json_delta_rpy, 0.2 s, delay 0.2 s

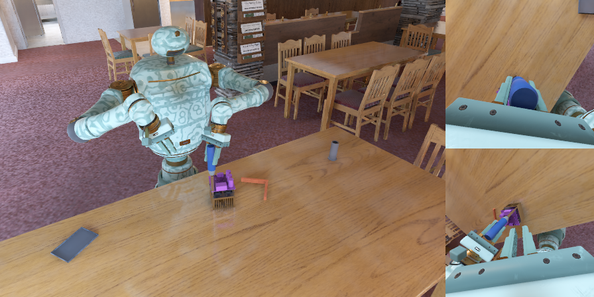R 500 -192 355, 0 43 -90, -34 -85 -40, 13. L 500 -33 259, 12 -32 -94, -94 -35 0, 32. Base. Camera 1409 -492 930, -74 42 -52, 50 86 -2

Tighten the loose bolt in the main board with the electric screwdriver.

{"left": {"position": {"x": -0.9, "y": 1.0, "z": 21.6}, "grip": 0.00}}
